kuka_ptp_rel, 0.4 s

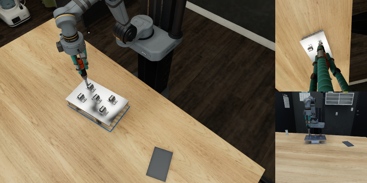R joints -5 9 7 100 -24 87 31, 520 0 236, 0 2 -100, -87 -50 -1, 33. Torso joints 666. Base. Camera 866 693 1080, -42 -38 -83, -67 74 0

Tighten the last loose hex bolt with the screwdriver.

PTP_REL {A1 -0.02, A2 0.03, A3 0.00, A4 0.15, A5 0.07, A6 -0.19, A7 0.06}
GRIP(0.0)
